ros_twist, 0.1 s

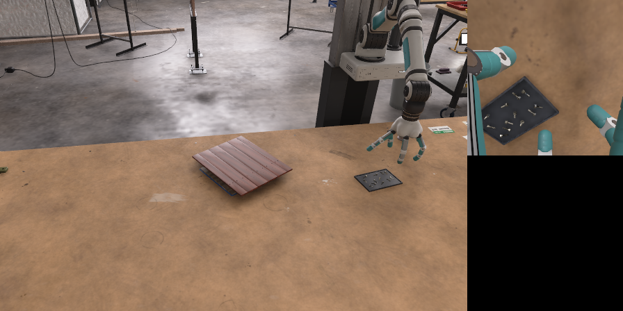R 672 -141 84, 0 1 -100, 99 14 0, 99, tips 0 -58 147, 112 -36 130, 34 47 147, -34 46 147, -113 -37 129. Base. Camera 1735 -949 864, -82 13 -56, 15 99 0

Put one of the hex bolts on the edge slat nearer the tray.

twist: {linear: {x: 0.043, y: -0.205, z: 0.000}, angular: {x: 0.00, y: 0.00, z: 0.00}}
gripper: {position: 0.100}
thumb: {thumb_x: 0.000, thumb_y: 0.000, thumb_z: 0.000}
index: {index_x: 0.000, index_y: 0.000, index_z: 0.000}
middle: {middle_x: 0.000, middle_y: 0.000, middle_z: 0.000}
ring: {ring_x: 0.000, ring_y: 0.000, ring_z: 0.000}
little: {little_x: 0.000, little_y: 0.000, little_z: 0.000}
cmd_vel: {linear: {x: 0.000, y: 0.000}, angular: {z: 0.00}}
